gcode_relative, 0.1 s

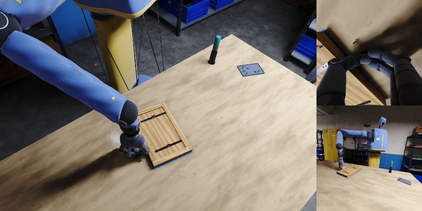R 446 -725 2, 0 0 -100, -97 -25 0, 0, tips 0 -6 157, 15 6 159, -15 4 159. Base. Camera 732 -1055 954, -27 53 -80, 89 45 1

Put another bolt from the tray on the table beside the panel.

M100 (thumb) 0.0 -4.0 0.5
M100 (index) 0.0 3.6 1.0
M100 (middle) 0.0 3.6 0.5
